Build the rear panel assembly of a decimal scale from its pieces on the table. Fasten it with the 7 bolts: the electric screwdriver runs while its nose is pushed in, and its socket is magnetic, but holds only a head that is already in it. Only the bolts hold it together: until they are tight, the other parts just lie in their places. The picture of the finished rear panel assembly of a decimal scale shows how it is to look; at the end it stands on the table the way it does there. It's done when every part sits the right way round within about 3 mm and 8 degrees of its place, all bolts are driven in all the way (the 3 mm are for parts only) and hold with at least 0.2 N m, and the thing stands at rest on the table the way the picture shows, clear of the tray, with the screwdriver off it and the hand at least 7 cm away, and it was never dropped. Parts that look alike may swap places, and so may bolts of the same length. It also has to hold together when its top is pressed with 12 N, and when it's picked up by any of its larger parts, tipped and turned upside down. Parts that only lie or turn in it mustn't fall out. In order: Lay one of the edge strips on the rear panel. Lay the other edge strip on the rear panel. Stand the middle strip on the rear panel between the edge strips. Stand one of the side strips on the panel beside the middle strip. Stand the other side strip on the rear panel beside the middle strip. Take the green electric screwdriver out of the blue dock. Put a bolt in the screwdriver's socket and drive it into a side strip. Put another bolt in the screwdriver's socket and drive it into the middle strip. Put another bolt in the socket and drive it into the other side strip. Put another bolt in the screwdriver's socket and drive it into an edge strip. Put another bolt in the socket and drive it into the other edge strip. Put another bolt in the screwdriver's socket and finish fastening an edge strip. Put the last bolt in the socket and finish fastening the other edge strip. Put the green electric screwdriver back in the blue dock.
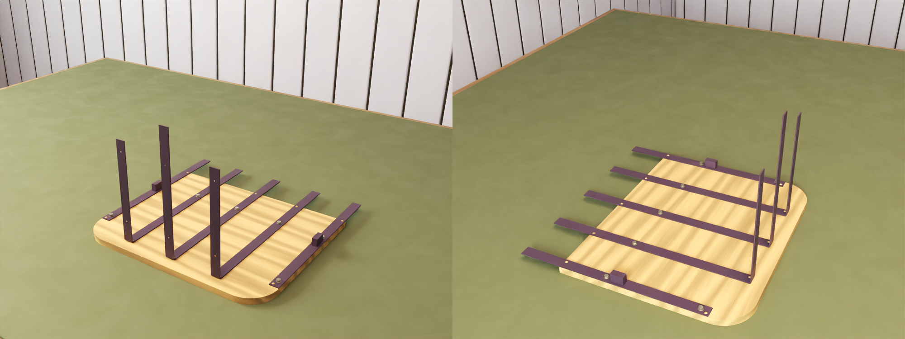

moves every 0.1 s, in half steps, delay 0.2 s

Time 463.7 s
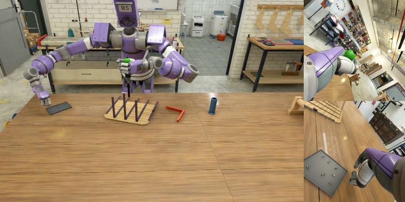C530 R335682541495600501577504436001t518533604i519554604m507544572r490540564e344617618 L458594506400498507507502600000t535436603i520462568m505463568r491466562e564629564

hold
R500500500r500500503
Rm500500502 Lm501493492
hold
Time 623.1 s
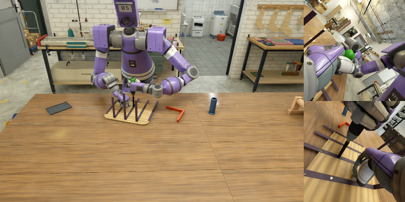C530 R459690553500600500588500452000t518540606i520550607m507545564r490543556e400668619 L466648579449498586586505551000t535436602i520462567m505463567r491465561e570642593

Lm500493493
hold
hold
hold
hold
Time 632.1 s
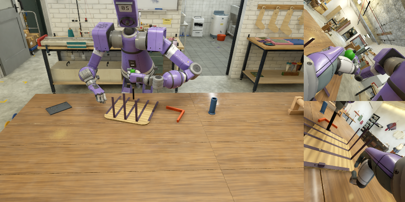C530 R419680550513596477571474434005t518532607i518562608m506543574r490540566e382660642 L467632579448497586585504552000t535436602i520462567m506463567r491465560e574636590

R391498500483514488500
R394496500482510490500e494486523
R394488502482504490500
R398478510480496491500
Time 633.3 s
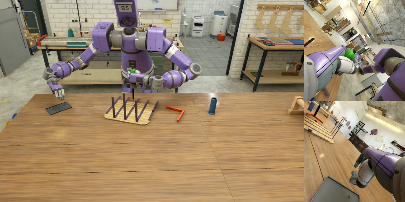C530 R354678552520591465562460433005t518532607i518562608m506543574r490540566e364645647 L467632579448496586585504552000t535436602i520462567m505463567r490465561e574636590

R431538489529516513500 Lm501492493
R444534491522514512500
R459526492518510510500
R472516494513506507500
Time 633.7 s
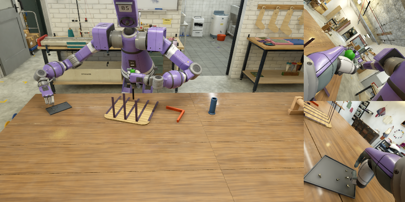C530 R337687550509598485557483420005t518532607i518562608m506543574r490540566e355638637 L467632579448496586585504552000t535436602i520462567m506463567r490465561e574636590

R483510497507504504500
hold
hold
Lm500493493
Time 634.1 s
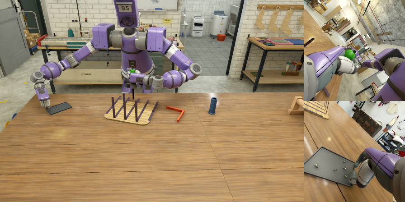C530 R332690549504600492554491416005t518532607i518562608m506543574r490540566e353636632 L467632579448496586586504552000t535436602i520462567m506463567r490465561e574636590

hold
hold
hold
Lm499492493
hold
hold
hold
hold
hold
hold
hold
Lm500493493
hold
hold
hold
Lm501493493
hold
hold
hold
hold
hold
hold
hold
Lm500493493
hold
hold
Lm499492493
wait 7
Lm500493493
hold
hold
Lm501493493
hold
R504502501500502500500
R513506507500508500500
R521512513500512500500
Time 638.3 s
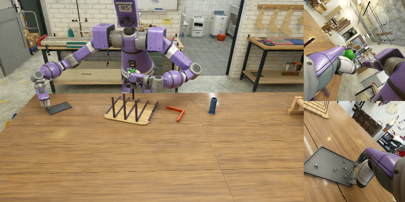C530 R332690549504600492554491416005t518532607i518562608m506543574r490540566e353636632 L467632579448496586586504552000t535436602i520462567m506463567r490465561e574636590

R527516516500514500500
R525520515500514500500
R514524509
R503522503 Lm500492493
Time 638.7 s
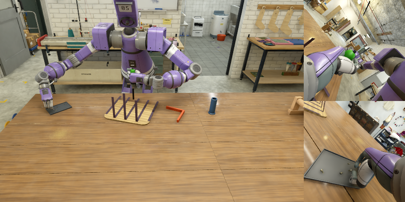C530 R337693552503600492546491412005t518532607i518562608m506543574r490540566e355638638 L467632579448496586586504552000t535436602i520462567m506463567r490465561e574636590

R500514500
hold
Lm499493493r500491492
hold
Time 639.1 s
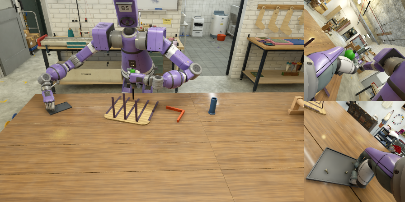C530 R338697552503600492544491411005t518532607i518562608m506543574r490540566e357640640 L466632579448496586586504552000t535436602i520462567m506463567r490465561e574636590

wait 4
R500502500 Lr499491493
hold
R500504500 Lm500492493
R500506500 Li502492490
R500500500
hold
hold
Li501492490
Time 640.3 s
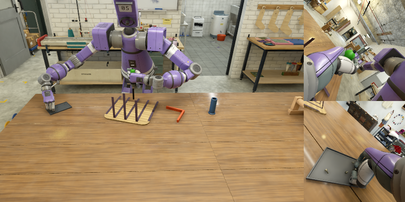C530 R338697553503600492544492411005t518532606i518562608m506543574r490540566e357640640 L467632579448496586586504552000t535436602i521462567m505463567r491465560e574636590

hold
Lm501492493
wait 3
R500502500 Li500492490
R500504500t500501500i500499500
Rt500505500i501495500 Lm499492494
hold
Ri501495500
Ri500495500
Ri500495500
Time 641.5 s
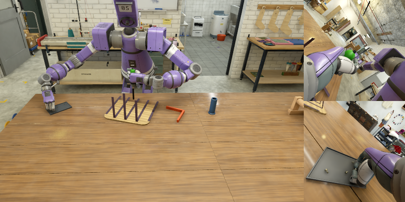C530 R338697552503600492544492411000t518536606i519558608m506543574r490540566e357640639 L467632579448496586586504552000t535436603i520462567m505462567r491465560e574636590

Rt500501501i500496500 Lm500493493
Rt500502501 Lr499491493
Rt500504500i500498500
Rt500504500 Li501492490
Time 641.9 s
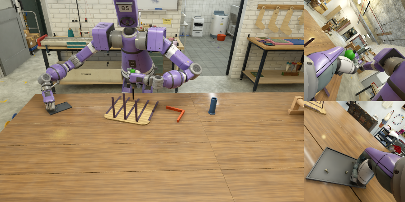C530 R338697552503600492544491411000t518538606i519553608m506543574r490540566e357640639 L467632579448496586586504552000t535436603i520462567m505462567r491465560e574636590

Rt500500499i500498499
Rt500502498i501496498m500500498r500500498
Rt500503498i501495497m500500497r500500497
Rm500500497r500500497
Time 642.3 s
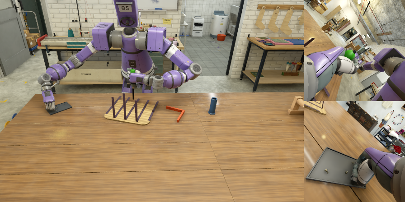C530 R338697552503600492544491411000t518540607i519552608m506543574r490540566e357640639 L467632579448496586586504552000t535436603i520462567m505463567r490465561e574636590

Rm500500497r500500497
R499498501m500500497r500500497
R499490501m500500497r500500497
R500484500t501504498m500500497r500500497
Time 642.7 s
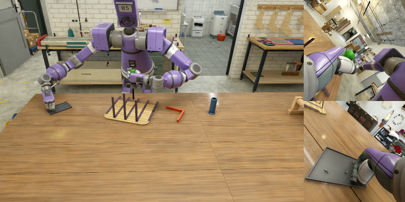C530 R338697552503600492544491411000t517539606i519552608m506544570r490540562e357640639 L467632579448496586586504552000t535436603i520462567m505463567r490465561e574636590

R500482500m500500497r500501497 Lm501493493
R500486500m500500497 Li502492490
Rm500501498
Rm500501498r500501499
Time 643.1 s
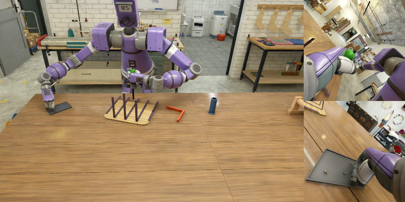C530 R338694552503600492544492411000t518539606i519552608m507544566r490540558e356639640 L467632579448496586586504552000t535436603i520462567m506463567r490465560e574636590

hold
Rr500501499 Li501492490
Lm500493493
hold
Lm499493493
hold
hold
Li500492490
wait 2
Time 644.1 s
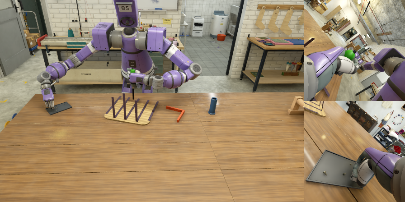C530 R338693552503600492544491411000t518539606i519552608m507545563r490542556e356639640 L467632579448496586586504552000t535436603i520462567m505463567r490465560e574636590

hold
hold
Li501492490
hold
hold
hold
Lm501492493
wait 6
Lm500493493
hold
hold
Lm499492493
Li502492490
hold
hold
Li501492490
hold
hold
hold
Lm500492493
hold
hold
hold
Lm501492493
hold
R500498500 L496498499
R500488500 L482492490506498494500i500492490
R504474499 L465486478512496489500
R513458499501498501500 L444480465519494485500
R524446499500494503500 L430476454524492482500
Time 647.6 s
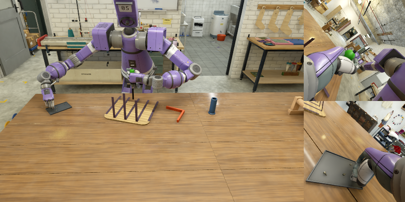C530 R338692552503600492544491411000t518539606i519552608m507545563r490542556e356638641 L465632578448496585585502552000t535436603i520462567m506463567r490465560e574637589

R538440496499492504500 L429474446524488482500m499492493
R551438495499490504500 L430474442524486482500
R559442495500488506500 L440480444521484485500r500490493
R564444494498486507500 L444482445519484488500i501492490e468482444
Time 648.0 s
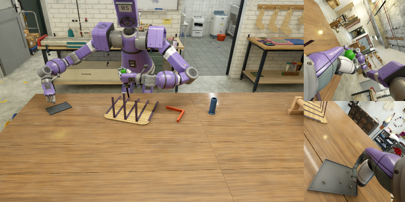C530 R343682552501600492548492412000t518539606i519552608m507545563r490542556e354634644 L451627569443488581582484555000t535436603i520462567m506463567r490465560e565639576

R567450494498484507500 L451484447519484490500
R568454495498484507500 L458486448517484492500
R569454494498484507500 L460488450514484492500
R571456493498484507500 L461486451513486493500
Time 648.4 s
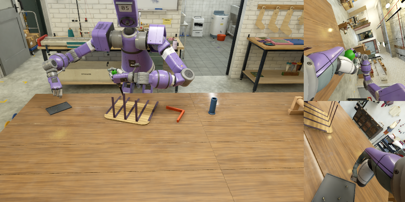C530 R356670551496600491556495418000t518539606i519552608m507545563r490542556e352630645 L438622557434481573574468559000t535436603i520462567m505463567r491465561e557637565

R569458491497484508500 L463486447513486493500r499491493e475468457
R571458490498482507500 L460486444513486493500
R572456488498482507500 L457484438513486493500
R570456486498482507500 L456484437511486495500i502492490m501493493
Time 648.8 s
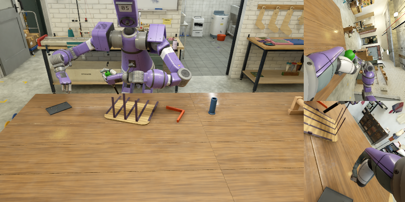C530 R371660549491599489566498425000t518539606i519552608m507545563r490542556e349626642 L430620546426477563566458562000t535436603i520462567m505463567r491465561e551633556

R571454484500482508500 L455478430510486493500
R570454483500482508500 L452476424510486493500
R567454483500480508500 L450474417510488493500e447458457
R564456480501478507500 L449472413510490493500
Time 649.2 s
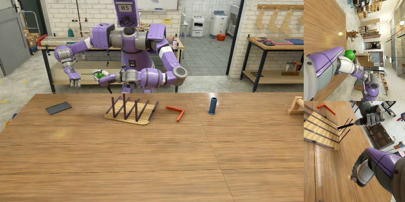C530 R386651546486598487575502434000t518539606i519552608m507545563r490542556e344618632 L420616532420474554559450564000t535436603i520462567m506463567r491465561e543627548

R561458477503480509500 L449470410509490494500
R558462474501482510500 L449468410509490494500i501492490
R560468473498482510500 L451472411507492496500m499492493
R563476470494482511500 L451472414507492496500r499491492e421468482
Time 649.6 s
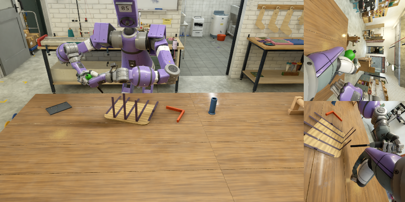C530 R399642542481597486584508446000t518539606i519552608m507545563r490542556e347623613 L409610513415474546552444564000t535436603i521462567m506463567r491465561e530621540

R570492463487482513500 L455478424507492496500
R569508462483484514500 L466486441504492496500
R564522463477488514500 L475496463503494497500i500491490
R557530464476492512500 L483500480503496497500
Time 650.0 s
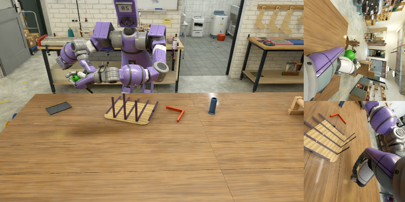C530 R412637535475594479589514457000t518539606i519552608m507545563r490542556e356626594 L398604496413473540548439563000t535436603i520462567m505463566r491465560e513616536

R549536470477494511500 L490506493
R539534477480496508500 L494508500
R526528483483496505500 L499508504
R514520489487498504500 L500506506501498499500
